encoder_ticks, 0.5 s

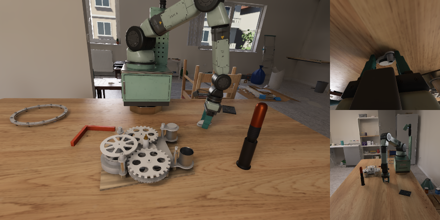R joints -49 58 8 112 -27 22 5, 230 280 775, -5 -17 -98, 97 -26 0, 55. Camera 930 -52 1158, -90 16 -40, 15 99 6
1489,2703,2135,3325,1740,2304,2103,55

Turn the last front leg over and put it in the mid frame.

1472,2684,2086,3407,1714,2110,2125,52
